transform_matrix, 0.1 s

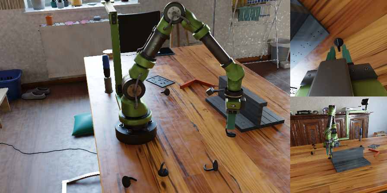R 360 -114 809, 0 0 -100, -42 -91 0, 24. Camera -171 -1057 1447, 18 88 -44, 97 -22 -4
matrix: 0.908 -0.420 -0.001 0.360 -0.420 -0.908 0.000 -0.114 -0.001 0.001 -1.000 0.809; gripper: 0.024

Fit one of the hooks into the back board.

matrix: 0.908 -0.420 0.000 0.360 -0.420 -0.908 0.000 -0.115 0.000 0.000 -1.000 0.801
